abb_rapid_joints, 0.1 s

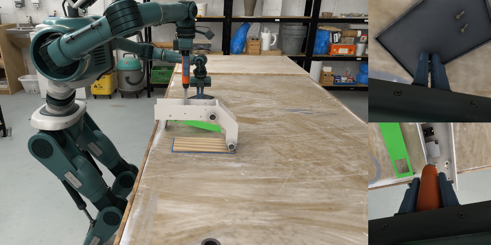R joints 117 29 -102 95 -66 88 63, 454 -98 290, 0 3 -100, 0 -100 -3, 29. L joints 54 52 -58 71 -111 85 108, 516 409 15, 0 0 -100, 100 7 0, 6. Torso joints 354. Base. Camera 487 -1218 560, -3 92 -39, 100 4 0
T_ROB_R: MoveAbsJ [116.6,29.1,-102.1,94.6,-66.1,88.3,63.2], vmax, fine, tool0;
T_ROB_R: g_MoveTo 29.0;
T_ROB_L: MoveAbsJ [53.5,51.8,-57.7,70.9,-111.1,84.7,107.8], vmax, fine, tool0;
T_ROB_L: g_MoveTo 6.0;
Set_torso [354.4];
Set_base [0.0,0.0,0.0];

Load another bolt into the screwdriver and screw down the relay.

T_ROB_R: MoveAbsJ [116.3,29.2,-102.4,95.1,-66.5,87.8,63.5], vmax, fine, tool0;
T_ROB_R: g_MoveTo 0.3;
T_ROB_L: MoveAbsJ [53.6,51.5,-57.8,70.6,-111.2,84.7,107.6], vmax, fine, tool0;
T_ROB_L: g_MoveTo 0.2;
